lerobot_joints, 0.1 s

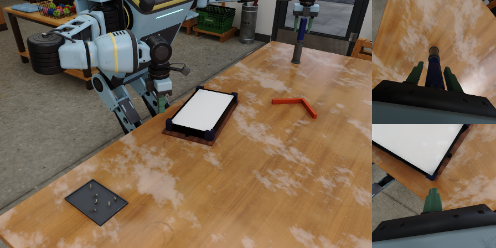R joints 121 73 -95 132 -93 86 1, 382 -317 97, 0 0 -100, 84 -54 0, 0. L joints 112 68 -67 67 81 -102 -70, 525 589 167, 0 0 -100, 92 38 0, 52. Torso joints 356. Base. Camera 1007 -1016 645, -50 67 -55, 80 60 0
{"right_j1.pos": 121.3, "right_j2.pos": 73.5, "right_j3.pos": -95.2, "right_j4.pos": 132.0, "right_j5.pos": -93.1, "right_j6.pos": 86.4, "right_j7.pos": 1.1, "right_grip.pos": 0, "left_j1.pos": 111.6, "left_j2.pos": 67.6, "left_j3.pos": -67.0, "left_j4.pos": 67.4, "left_j5.pos": 81.1, "left_j6.pos": -102.2, "left_j7.pos": -69.5, "left_grip.pos": 47, "t1.pos": 356.1, "forward.pos": 0.0, "left.pos": 0.0, "turn_left.pos": 0.0}

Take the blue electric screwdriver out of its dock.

{"right_j1.pos": 121.3, "right_j2.pos": 73.5, "right_j3.pos": -95.2, "right_j4.pos": 132.0, "right_j5.pos": -93.1, "right_j6.pos": 86.4, "right_j7.pos": 1.1, "right_grip.pos": 0, "left_j1.pos": 111.6, "left_j2.pos": 67.6, "left_j3.pos": -66.9, "left_j4.pos": 67.4, "left_j5.pos": 81.1, "left_j6.pos": -102.2, "left_j7.pos": -69.5, "left_grip.pos": 11, "t1.pos": 356.1, "forward.pos": 0.0, "left.pos": 0.0, "turn_left.pos": 0.0}
